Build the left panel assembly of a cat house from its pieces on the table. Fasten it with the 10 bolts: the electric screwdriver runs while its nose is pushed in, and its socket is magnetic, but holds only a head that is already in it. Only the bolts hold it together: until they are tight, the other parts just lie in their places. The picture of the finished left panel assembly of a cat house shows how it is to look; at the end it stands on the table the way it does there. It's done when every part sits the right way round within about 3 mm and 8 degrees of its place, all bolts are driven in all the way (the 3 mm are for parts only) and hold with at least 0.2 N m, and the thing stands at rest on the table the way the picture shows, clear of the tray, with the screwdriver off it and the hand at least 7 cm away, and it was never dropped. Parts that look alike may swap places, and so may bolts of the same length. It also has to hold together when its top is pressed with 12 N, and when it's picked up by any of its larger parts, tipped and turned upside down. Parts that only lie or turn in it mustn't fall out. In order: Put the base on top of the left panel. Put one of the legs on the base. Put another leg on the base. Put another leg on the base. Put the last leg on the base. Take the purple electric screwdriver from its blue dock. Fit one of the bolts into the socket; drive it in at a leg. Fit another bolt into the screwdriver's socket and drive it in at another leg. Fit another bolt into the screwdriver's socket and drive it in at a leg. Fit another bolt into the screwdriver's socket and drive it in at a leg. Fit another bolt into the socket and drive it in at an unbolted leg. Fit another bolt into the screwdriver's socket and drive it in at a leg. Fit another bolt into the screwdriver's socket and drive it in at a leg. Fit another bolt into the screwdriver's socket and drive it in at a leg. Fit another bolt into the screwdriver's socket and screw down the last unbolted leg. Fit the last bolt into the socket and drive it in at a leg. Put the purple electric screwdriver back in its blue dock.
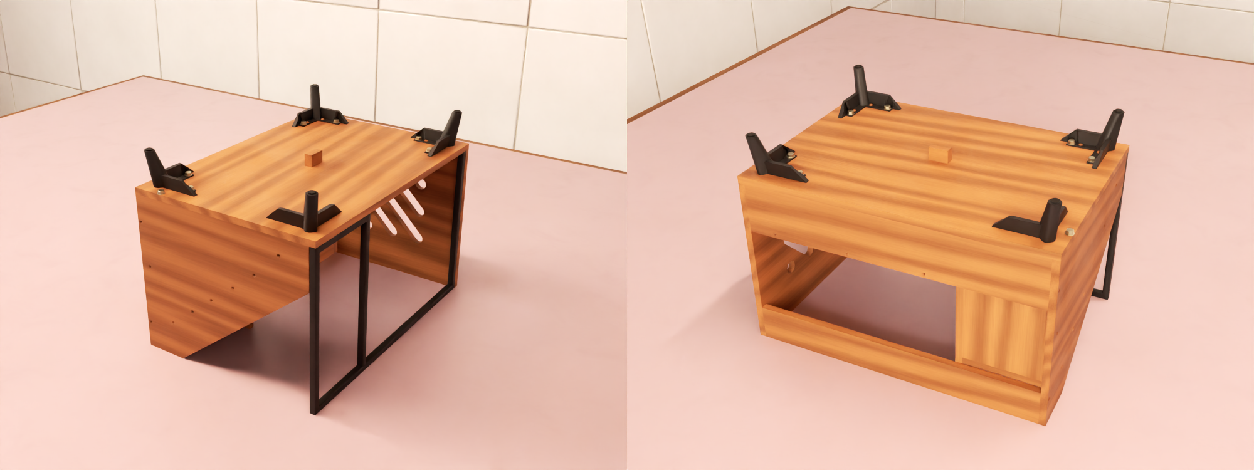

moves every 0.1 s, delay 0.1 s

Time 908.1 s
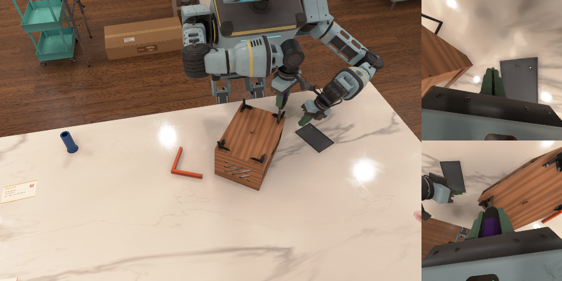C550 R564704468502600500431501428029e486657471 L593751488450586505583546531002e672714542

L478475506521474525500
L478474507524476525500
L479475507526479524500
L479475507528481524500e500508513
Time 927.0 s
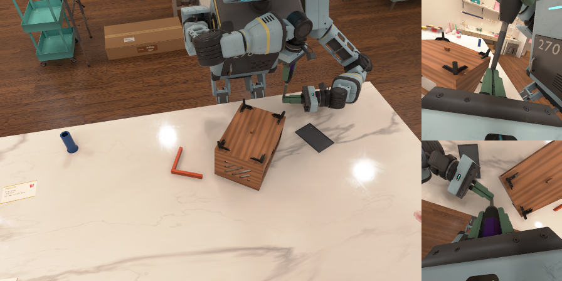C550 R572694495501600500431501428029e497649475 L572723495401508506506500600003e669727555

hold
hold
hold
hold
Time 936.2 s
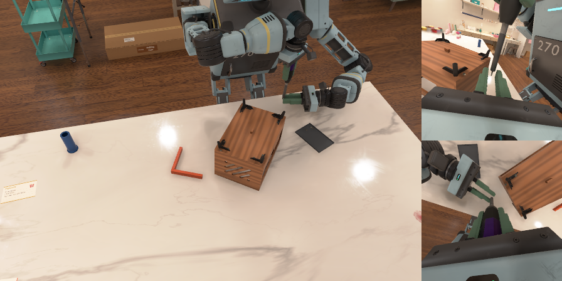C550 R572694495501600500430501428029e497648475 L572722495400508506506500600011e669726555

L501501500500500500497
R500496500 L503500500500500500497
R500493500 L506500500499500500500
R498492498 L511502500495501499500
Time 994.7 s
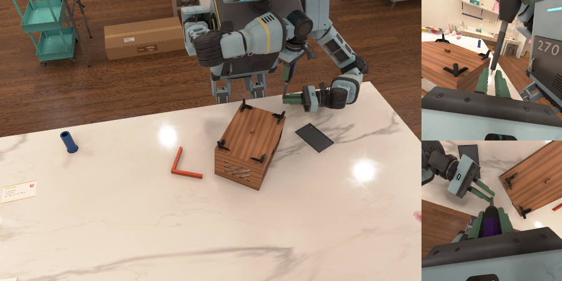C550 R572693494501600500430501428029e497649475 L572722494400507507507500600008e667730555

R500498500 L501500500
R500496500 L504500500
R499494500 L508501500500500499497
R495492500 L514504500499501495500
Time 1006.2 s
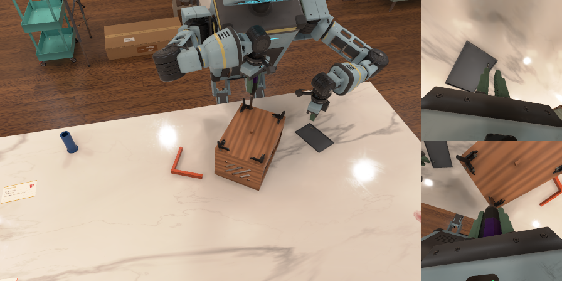C550 R538703488501600500430501428029e463661472 L612755499508599512555486583012e672707534

hold
R500503499
hold
hold
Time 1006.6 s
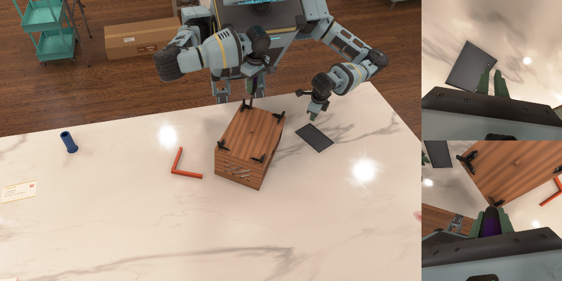C550 R538703488501600500431501428029e463661472 L612755499508599512555486583012e672707534

R500503500
hold
hold
R500503500
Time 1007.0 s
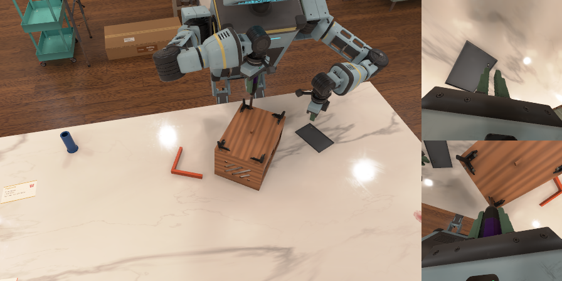C550 R538703488501600500430501428029e463661472 L612755499508599512555486583012e672707534

hold
hold
R500503499
hold
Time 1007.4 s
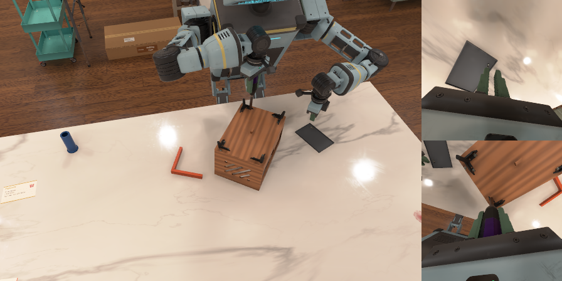C550 R538703488501600500430501428029e463661472 L612755499508599512555486583012e672707534

hold
R500503500
hold
hold
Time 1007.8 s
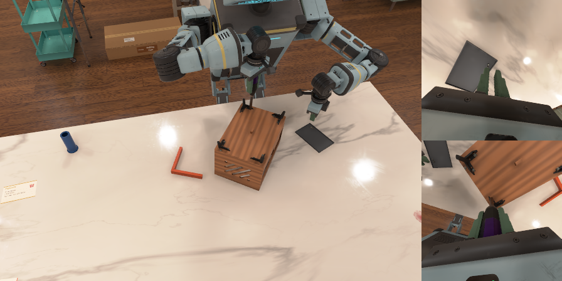C550 R538703488501600500430501428029e463661472 L612755499508599512555486583012e672707534

R500503500
hold
hold
R500503499
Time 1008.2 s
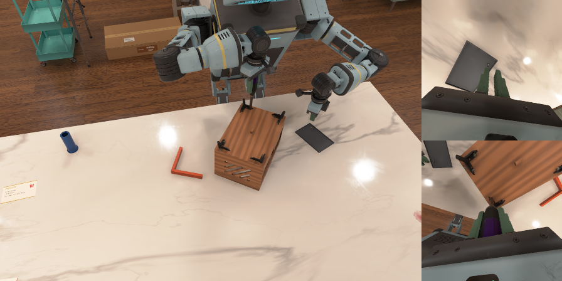C550 R538703488501600500430501428029e463661472 L612755499508599512555486583012e672707534

hold
hold
R500504500
L500502499
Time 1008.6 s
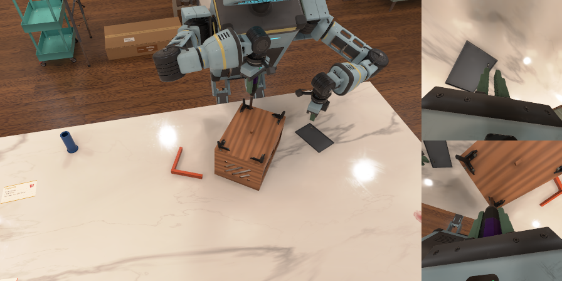C550 R538703488501600500431501428029e463662472 L612755499508599512555486583012e672707534

L500505499
L500510499
L501516499500499500500
L501520499
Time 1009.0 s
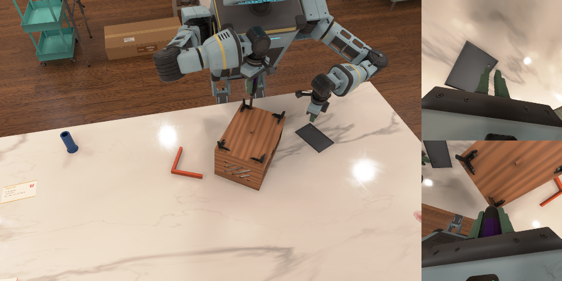C550 R538704488501600500430501428029e463662472 L612758498508599512555486583012e672709535

L501523498500499500500
L500522498500499500500
L499517499
L499511500
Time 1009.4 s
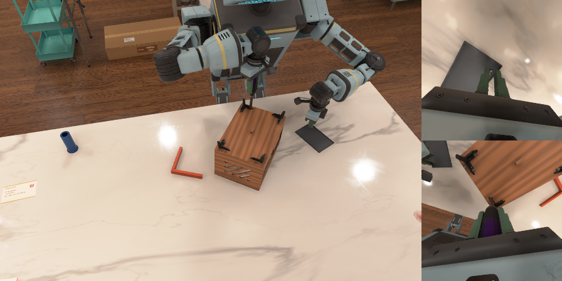C550 R538704488501600500431501428029e463662472 L612767498508599512553486583012e671712536

R500504499500500500500 L499506500
hold
hold
L500501500500499500497
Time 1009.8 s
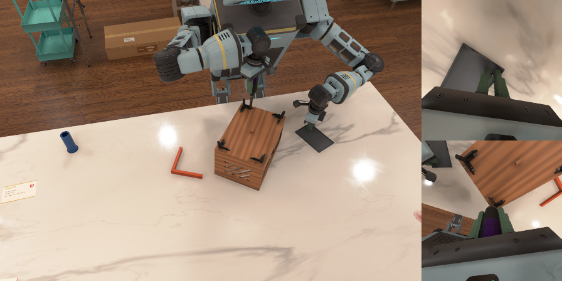C550 R538704488501600500431501428029e463662472 L612770498508599512553486583012e670714536

hold
L500501500500500500497
L500500500
hold
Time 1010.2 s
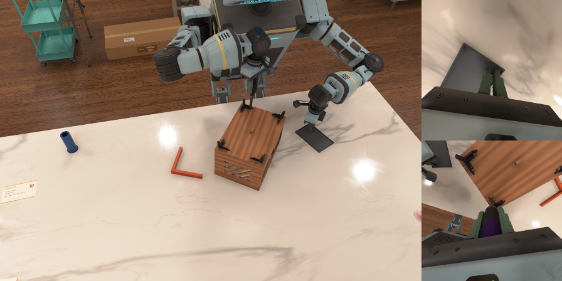C550 R538704488501600500431501428029e463662472 L612770498508599512553486584006e670714537

hold
hold
hold
hold
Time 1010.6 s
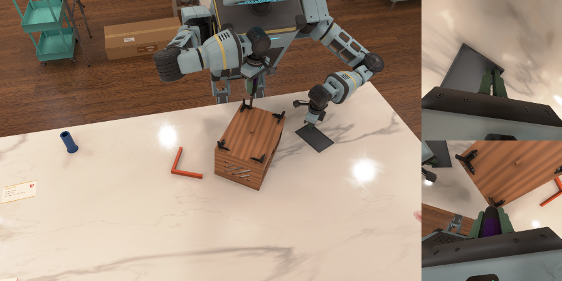C550 R538704488501600500431501428029e463662472 L612770498507599512553486584006e670714537

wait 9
L499498499
L498497498
R499503500 L497497496
L496499495
L495501495
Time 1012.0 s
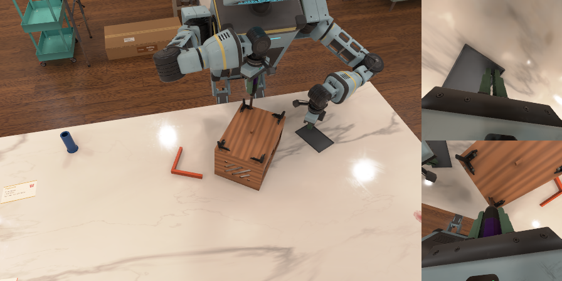C550 R538704488501600500431501428029e463662472 L611769497507599512553486584006e670714536

L495502496
L497502498
hold
L500501500
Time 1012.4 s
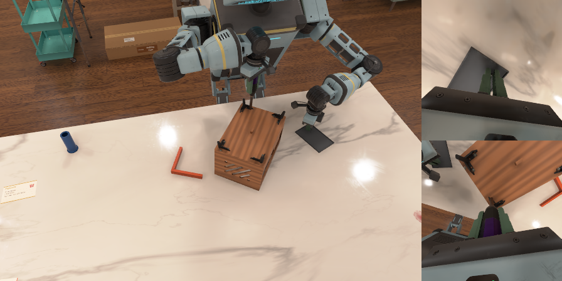C550 R538704488501600500431501428029e463662472 L609769496508599512553486584006e668714534

L500501500500500500506
hold
hold
hold
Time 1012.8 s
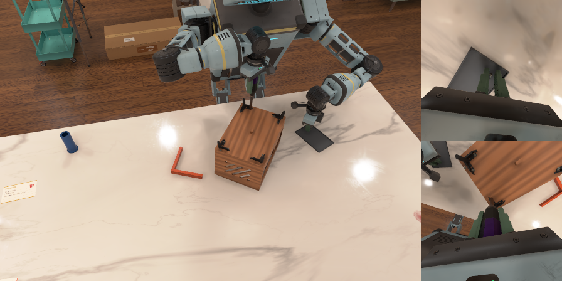C550 R538704488501600500431501428029e463662472 L609769496508599512553486584012e668715534

L500499500
L501497500
L502494499499500501497
L503490497497500502508
L504486496496500503500
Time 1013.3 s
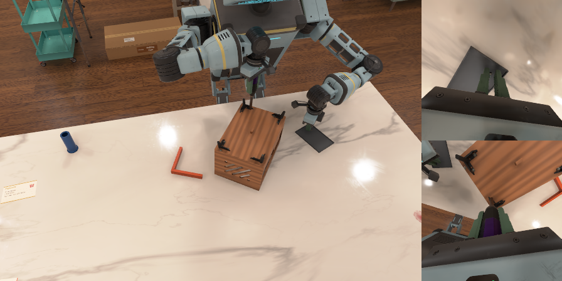C550 R538704488501600500431501428029e463662472 L610767496507599511553488584009e670713535

L505483495494500504500
L506484496494500504500
L505488497495500503500e510490508
L504493498497500502500
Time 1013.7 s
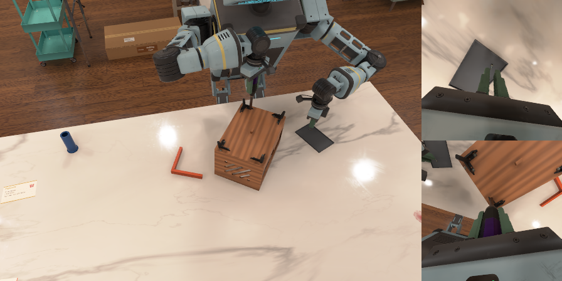C550 R538704488501600500431501428029e463662472 L612761494501600502553497585010e674709539

L502497499499500501503
R500503499
L500501499500500500497
hold
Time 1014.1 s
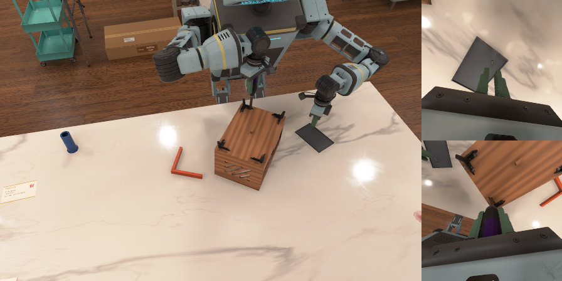C550 R538704488501600500431501428029e463662472 L613759494500600500553500585013e675708540

hold
L500500500
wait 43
L500501500
L500504500500499500500
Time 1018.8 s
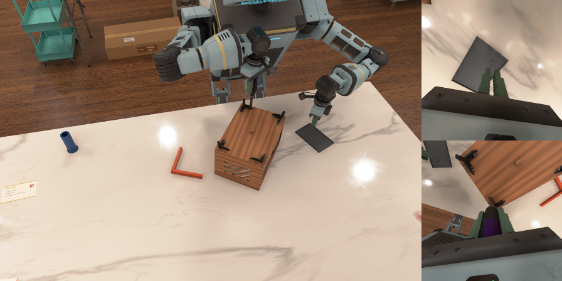C550 R538704488501600500431501428029e463662472 L613760494500600500553500585009e675709540

L501508500500498500500
L501512500500496500500
L501515500500496500500
L500517499500496500500
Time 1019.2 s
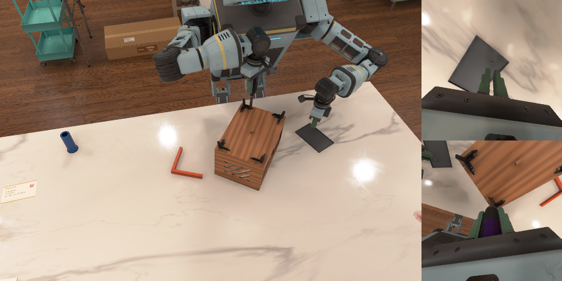C550 R538704488501600500431501428029e463662472 L613763494500600500550500587009e675710540

L500517499500497500500
L500514499
L500509499500499500500
L500505500
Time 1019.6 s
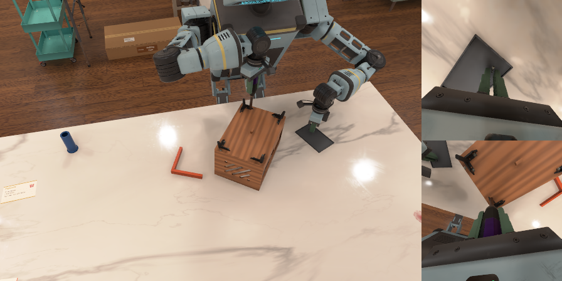C550 R538704488501600500431501428029e463662472 L613770494500600500547500588009e674713541

L500503500
hold
L500503500500500500497
hold
hold
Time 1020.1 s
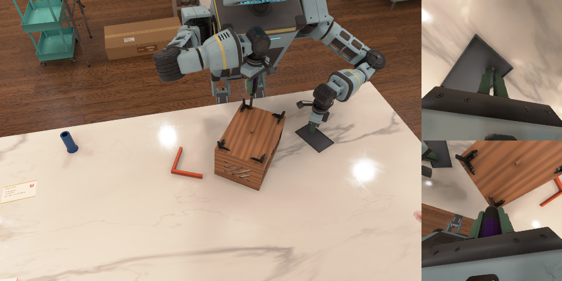C550 R538704488501600500431501428029e463662472 L613770494500600500546500589004e674713541

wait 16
L501501500
L501498501
L499492501500500501500
L496485500500499504500
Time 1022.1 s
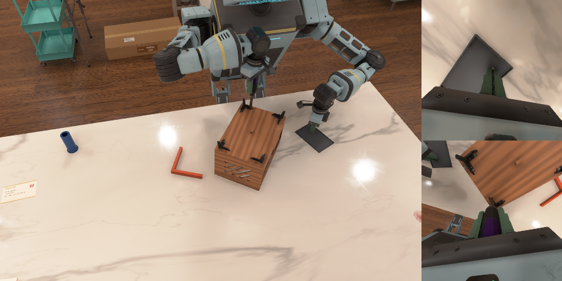C550 R538704488501600500431501428029e463662472 L613769494500600500546500589003e674713542

L489479500502497510500
L482475502503495518500
L472470502504493527500e509492514
L463465502506491535500
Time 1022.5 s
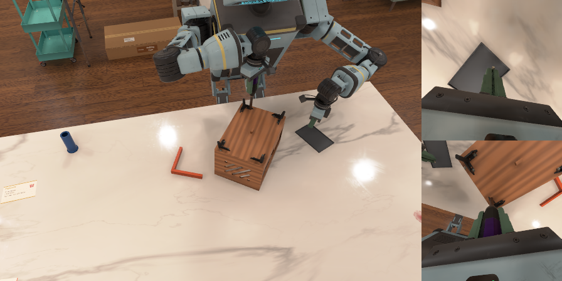C550 R538704488501600500431501428029e463662472 L609761494485599502542505591003e676711543

L459462500508490540500
L458460499510490543500
R500504500 L459456499511491543500
L459455500512492543500
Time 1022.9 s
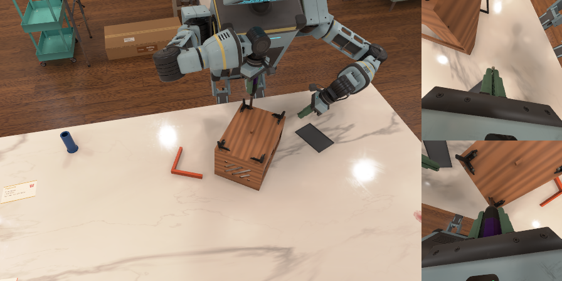C550 R538704488501600500431501428029e463662472 L590743495428570506521513597003e677713551

L463458499512494540500
L469463499512496535500
L476472499510497527500
L483482500507498519500
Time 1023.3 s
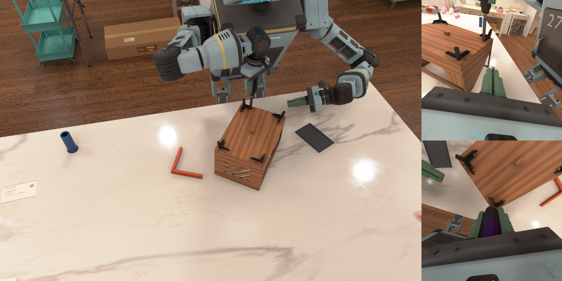C550 R538704488501600500431501428029e463662472 L575726495403521507508503600003e672724554

L490490500503499511500
L497496500501500505500
hold
hold
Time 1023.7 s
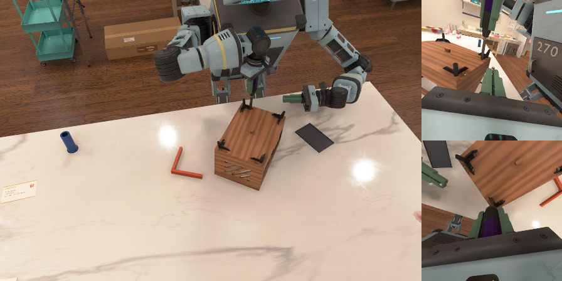C550 R538704488501600500431501428029e463661472 L572722495400508506506500600003e670728554

hold
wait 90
R499500499
R498480500
R498463500
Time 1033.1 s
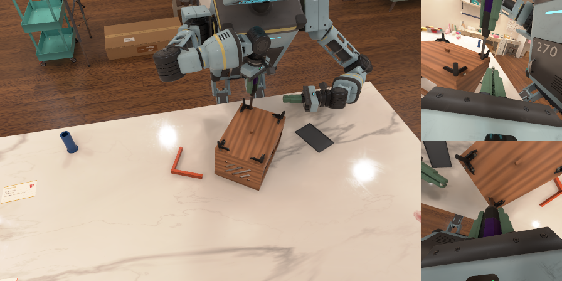C550 R538703488501600500431501428029e463661472 L572722495400507506507500600003e670728554

R502467501
R508483502
R517493503 L500500500
R527494504
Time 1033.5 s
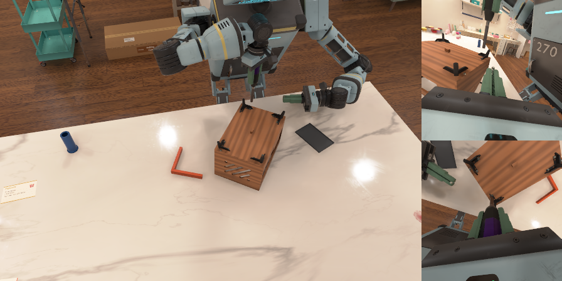C550 R539692488501600500431501428029e465655473 L572722495400507507507500600003e670728554

R537493508 L500500500
R544493511
R548495512
R546497510
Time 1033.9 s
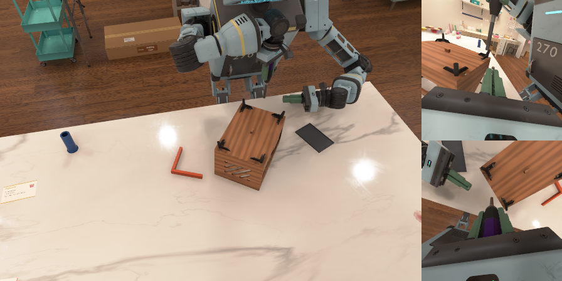C550 R554690491500600500431501428029e481652472 L572722494400507507507500600003e670728554

R537500507
R527502503
R515503500
R507503499
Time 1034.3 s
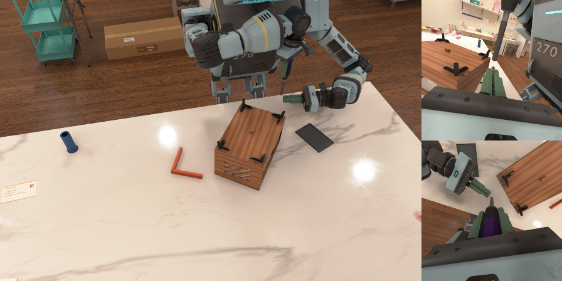C550 R570690495500600500431500428029e497650474 L572722495400507507507500600003e670728554

hold
hold
hold
hold
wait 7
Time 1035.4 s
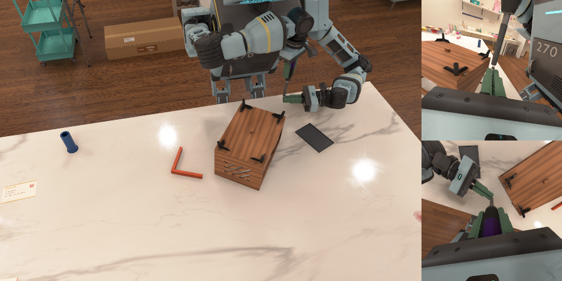C550 R572690494501600500431501428029e498651475 L572722494400507506507500600003e670728554

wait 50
R500500500
R501501500
R501503501
R500503501
R500503500
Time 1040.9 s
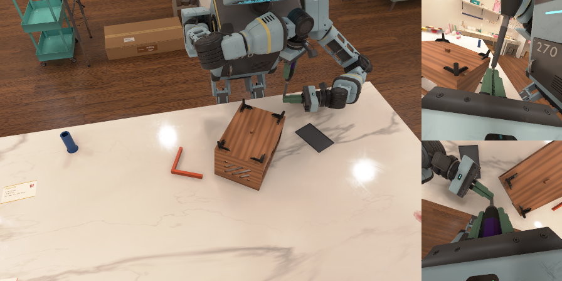C550 R572692495501600500431501428029e499651474 L572722494400507506507500600003e670728554

R500504500e499499500
R500505500 L500499500
R500505500
R500506500
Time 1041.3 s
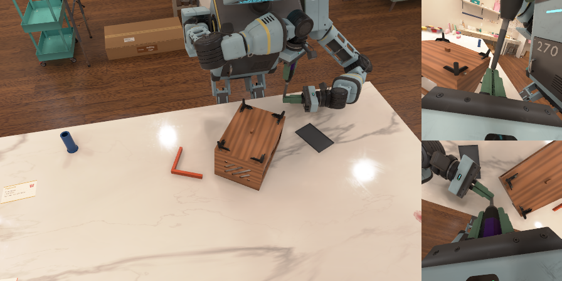C550 R572693494501600500431501428029e498651474 L572722494401508506506500600003e670728554

R500505500
R500504500
hold
hold
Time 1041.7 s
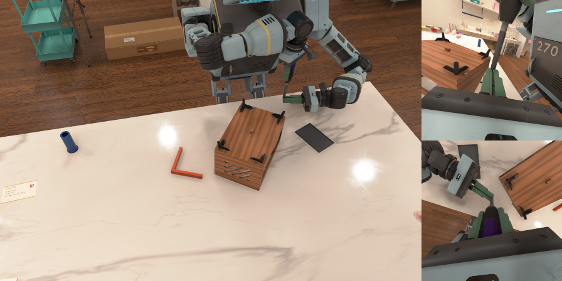C550 R572694494501600500431501428029e498651474 L572722494401508507507500600003e670728554

hold
R500503500
hold
R500500500
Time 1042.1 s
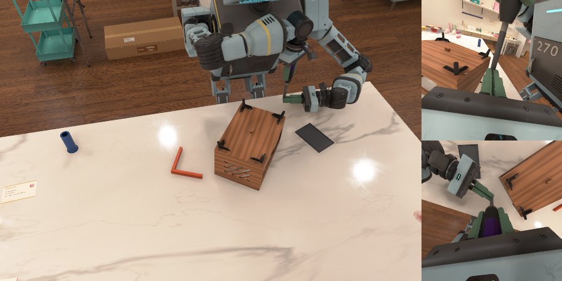C550 R572694494501600501431501428029e498652474 L572722494401508507507500600003e670728554

R500497500
R500498501
hold
R500500501
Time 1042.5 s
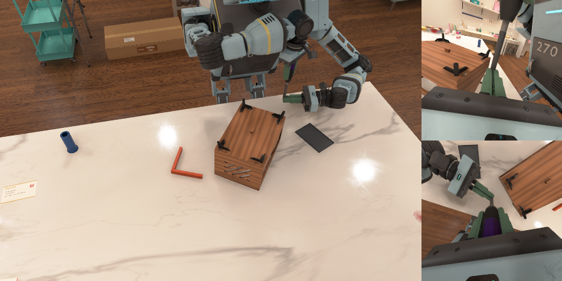C550 R572693495501600500431501428029e498651474 L572722495401508507507500600003e670728554

hold
hold
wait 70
L500500500500500500506
hold
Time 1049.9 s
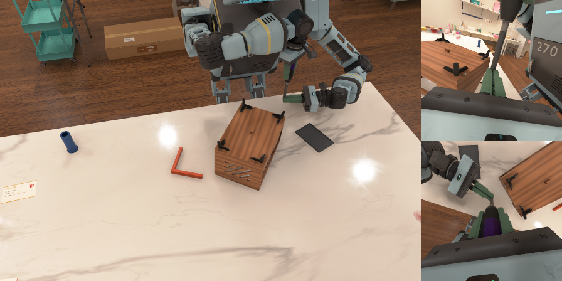C550 R572693495501600500431500428029e498651474 L572722495400507507507500600003e670728554

hold
hold
R500498500 L501500500
R500496500 L504500500
R498494500 L510500499500500498500
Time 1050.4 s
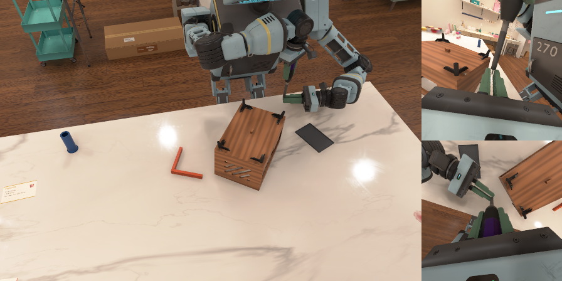C550 R572692495501600500431501428029e498651474 L573722494400507507507500600007e670727555

R494493499 L517499499500500495500
R486493496 L524498498499499490500
R476495494 L530498496498500483500
R465497491 L535498495498500476500
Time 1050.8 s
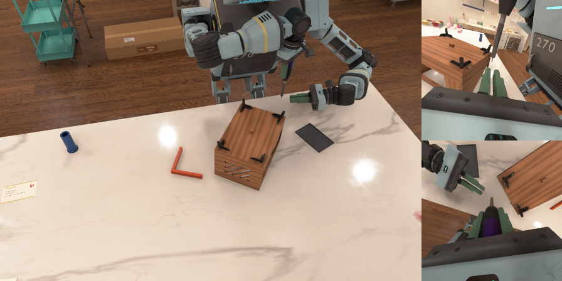C550 R566690493501600500431501428029e493650474 L583721494403522506506500600007e676719556

R456499489 L539499494498500470500
R450500489 L541498495498500467500
R448500489 L542497495498500467500
R451502490 L544495494498500467500
